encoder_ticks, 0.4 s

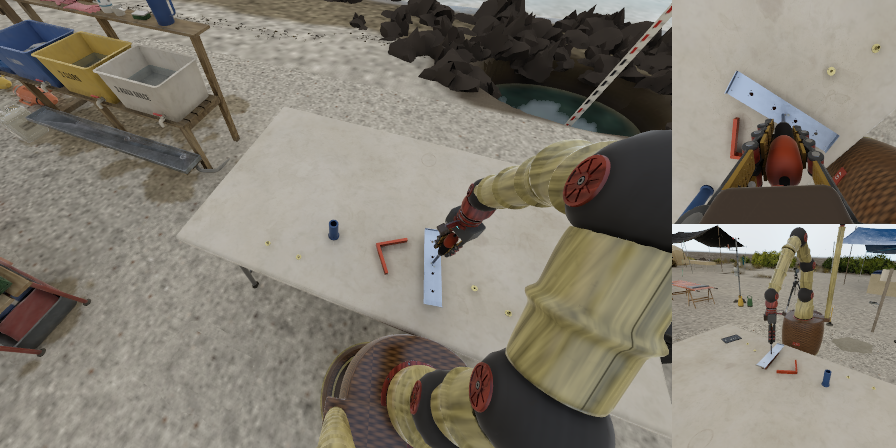R joints 12 6 30 109 -1 36 45, 478 -98 179, -1 0 -100, -84 -54 1, 31. Torso joints 220. Base. Camera 45 201 937, 52 8 -85, 16 -99 0
2186,2111,2392,3288,2038,2457,2564,31,220,0,0,2048

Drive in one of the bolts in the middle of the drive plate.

2181,2112,2392,3287,2040,2456,2567,15,220,0,0,2048
